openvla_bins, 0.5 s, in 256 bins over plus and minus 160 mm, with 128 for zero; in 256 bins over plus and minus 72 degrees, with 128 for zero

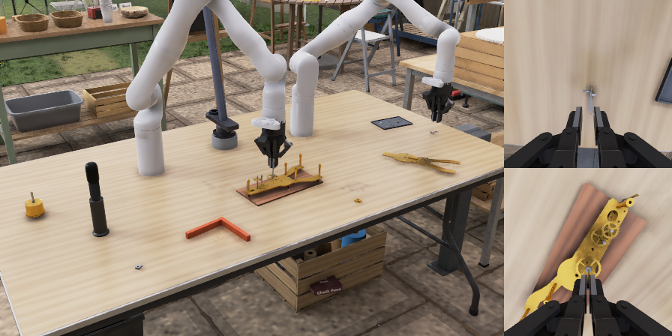R 69 -25 1816, 1 90 44, -90 -18 39, 3. L 745 -210 2250, -1 91 42, -57 -35 74, 14. Camera 876, -1 -90 -44

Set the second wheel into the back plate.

128 128 128 128 128 128 0 132 127 132 129 129 128 43
